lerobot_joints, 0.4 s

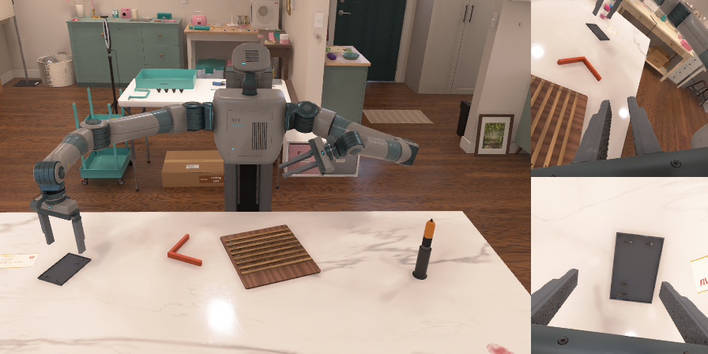R joints 96 54 -95 53 -86 92 23, 684 -602 876, -1 3 -100, -42 -91 -2, 118. L joints 63 65 -49 129 -54 53 10, 448 120 1028, -1 -91 -42, -70 -29 65, 24. Torso joints 583. Base. Camera 1974 -41 1775, -89 5 -45, 5 100 3
{"right_j1.pos": 96.1, "right_j2.pos": 53.9, "right_j3.pos": -95.3, "right_j4.pos": 52.8, "right_j5.pos": -85.7, "right_j6.pos": 92.1, "right_j7.pos": 23.4, "right_grip.pos": 92, "left_j1.pos": 63.1, "left_j2.pos": 64.6, "left_j3.pos": -48.8, "left_j4.pos": 129.2, "left_j5.pos": -54.3, "left_j6.pos": 53.1, "left_j7.pos": 9.8, "left_grip.pos": 19, "t1.pos": 582.6, "forward.pos": 0.0, "left.pos": 0.0, "turn_left.pos": 0.0}

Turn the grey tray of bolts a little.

{"right_j1.pos": 96.2, "right_j2.pos": 54.4, "right_j3.pos": -95.5, "right_j4.pos": 48.9, "right_j5.pos": -87.1, "right_j6.pos": 91.8, "right_j7.pos": 17.0, "right_grip.pos": 92, "left_j1.pos": 63.1, "left_j2.pos": 64.6, "left_j3.pos": -48.8, "left_j4.pos": 129.2, "left_j5.pos": -54.3, "left_j6.pos": 53.1, "left_j7.pos": 9.8, "left_grip.pos": 19, "t1.pos": 582.6, "forward.pos": 0.0, "left.pos": -0.1, "turn_left.pos": 0.0}
